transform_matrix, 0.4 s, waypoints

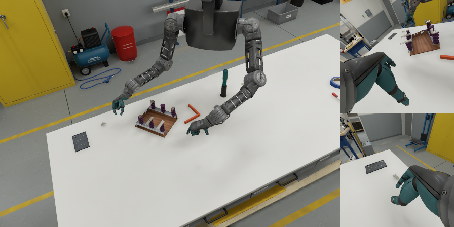R 527 -526 102, 59 9 -80, -2 -99 -13, 16, tips 15 25 124, 15 69 125, 6 44 74, -10 40 66. L 615 52 159, -7 -6 -100, -25 97 -4, 71, tips 15 12 123, 16 -104 124, 6 -43 74, -10 -40 66. Base. Camera 1564 295 1340, -64 -27 -71, -31 95 -8
right matrix: 0.807 -0.021 0.590 0.527 -0.094 -0.991 0.094 -0.526 0.583 -0.131 -0.802 0.102; gripper: 0.016; thumb: 0.015 0.025 0.124; index: 0.015 0.069 0.125; middle: 0.006 0.044 0.074; ring: -0.010 0.040 0.066
left matrix: -0.965 -0.252 -0.073 0.615 -0.248 0.967 -0.059 0.052 0.086 -0.039 -0.996 0.159; gripper: 0.071; thumb: 0.015 0.012 0.123; index: 0.016 -0.104 0.124; middle: 0.006 -0.043 0.074; ring: -0.010 -0.040 0.066
base: 0.000 0.000 0.000

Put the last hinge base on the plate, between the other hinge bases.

right matrix: 0.846 -0.358 0.396 0.556 -0.327 -0.934 -0.145 -0.643 0.422 -0.006 -0.907 0.052
left matrix: -0.965 -0.252 -0.074 0.616 -0.248 0.967 -0.060 0.052 0.087 -0.040 -0.995 0.159; index: 0.016 -0.106 0.123; middle: 0.006 -0.043 0.075
